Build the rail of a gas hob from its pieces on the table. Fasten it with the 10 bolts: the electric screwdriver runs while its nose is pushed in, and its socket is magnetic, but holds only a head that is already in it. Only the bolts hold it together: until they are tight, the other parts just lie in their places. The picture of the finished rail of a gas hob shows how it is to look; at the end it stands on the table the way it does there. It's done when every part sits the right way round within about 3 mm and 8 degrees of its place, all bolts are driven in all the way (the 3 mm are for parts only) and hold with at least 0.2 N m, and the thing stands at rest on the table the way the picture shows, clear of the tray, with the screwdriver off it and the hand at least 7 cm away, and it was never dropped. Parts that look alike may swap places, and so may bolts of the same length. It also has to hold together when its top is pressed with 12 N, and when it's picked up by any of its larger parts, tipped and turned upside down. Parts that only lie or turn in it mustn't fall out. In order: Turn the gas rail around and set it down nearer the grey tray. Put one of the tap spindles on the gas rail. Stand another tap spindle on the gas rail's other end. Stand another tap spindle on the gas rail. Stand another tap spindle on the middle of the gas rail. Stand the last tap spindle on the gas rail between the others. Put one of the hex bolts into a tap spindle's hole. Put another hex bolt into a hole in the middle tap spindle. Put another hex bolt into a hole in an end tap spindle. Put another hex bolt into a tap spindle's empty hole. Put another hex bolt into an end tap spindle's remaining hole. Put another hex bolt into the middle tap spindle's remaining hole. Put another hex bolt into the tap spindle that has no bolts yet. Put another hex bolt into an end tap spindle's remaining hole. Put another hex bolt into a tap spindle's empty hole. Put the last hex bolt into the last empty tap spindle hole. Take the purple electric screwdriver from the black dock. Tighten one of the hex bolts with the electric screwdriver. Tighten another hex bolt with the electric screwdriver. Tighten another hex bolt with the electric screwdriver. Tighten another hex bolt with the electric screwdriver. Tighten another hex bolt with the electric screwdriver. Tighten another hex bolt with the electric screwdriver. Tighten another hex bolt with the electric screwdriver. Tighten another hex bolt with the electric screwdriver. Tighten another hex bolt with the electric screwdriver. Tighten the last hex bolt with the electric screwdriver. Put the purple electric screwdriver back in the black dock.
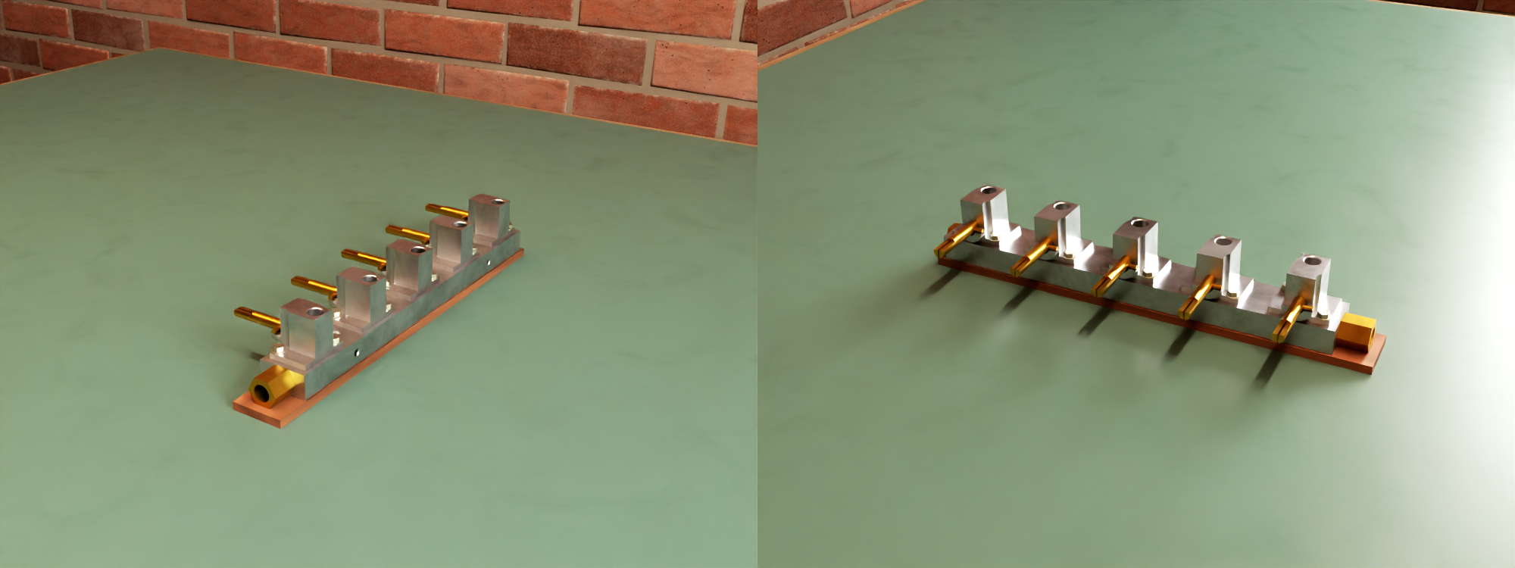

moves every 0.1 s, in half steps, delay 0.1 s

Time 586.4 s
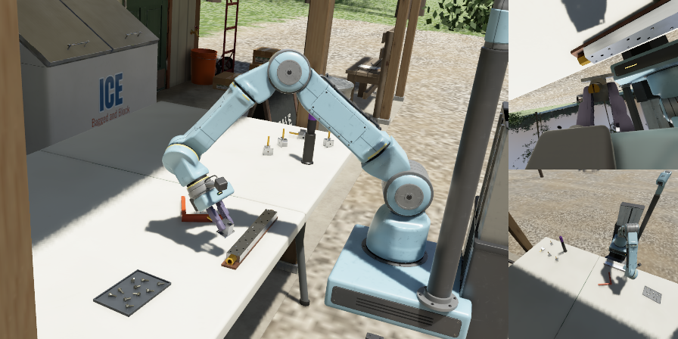C521 R497658560559573467555492583019e526563584

R534520499481470485500
R526522499485478489500
R519524497490486492500
R510524499495492494500
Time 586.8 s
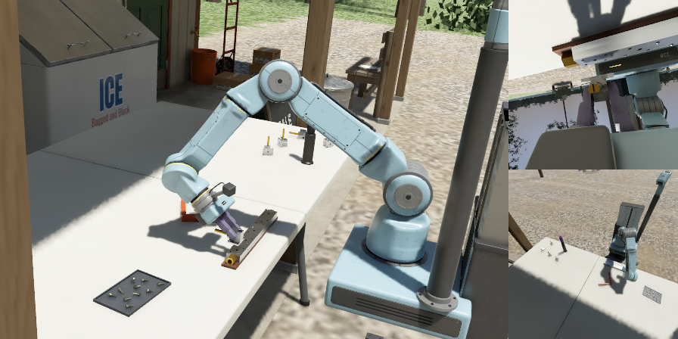C521 R504662560572563472537499593019e522570586

R503520500
R500514500
R500508500
R500504500
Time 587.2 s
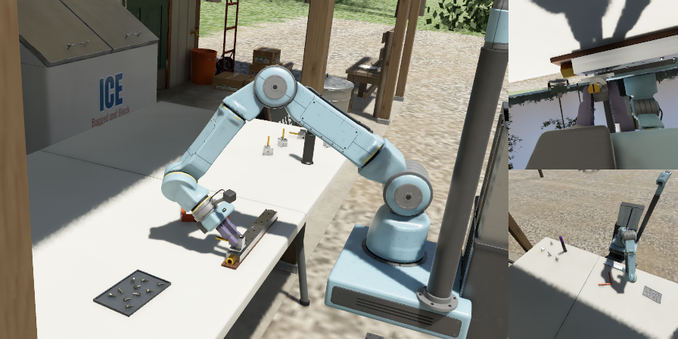C521 R505666560574561472535500594019e519573587

hold
hold
R500500500
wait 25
R499502499
R499506499499500501500
R500510500
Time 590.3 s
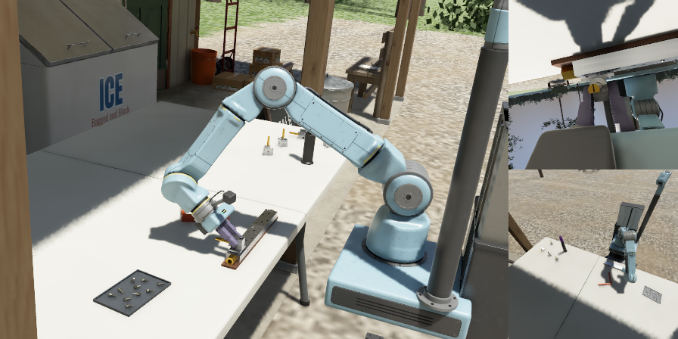C521 R505667560574561472535500594019e519574587

hold
R500504500
hold
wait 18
R500504500500500500515
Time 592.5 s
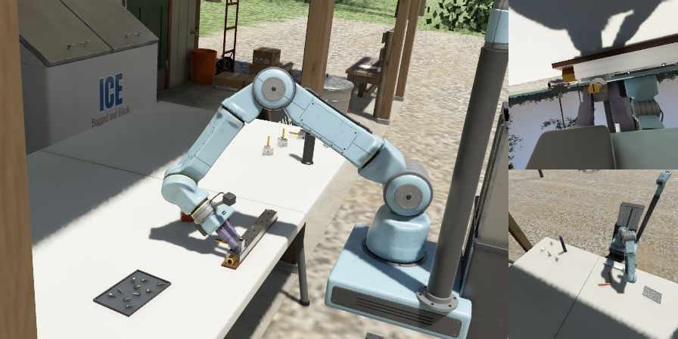C521 R505668560574561472535500594019e518575587

R500504500500500500510
hold
hold
hold
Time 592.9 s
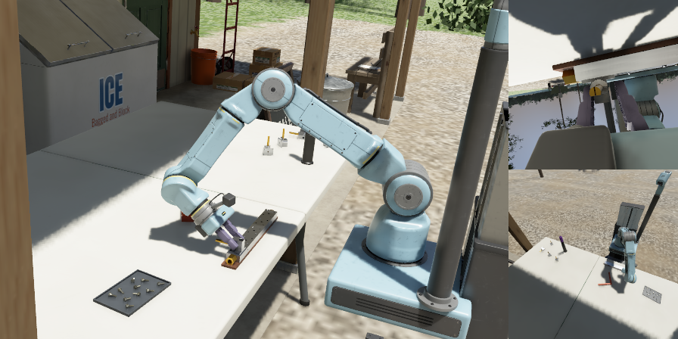C521 R505668560574561472535500594029e518575587

R500498497
R497498494
R497500494
hold
hold
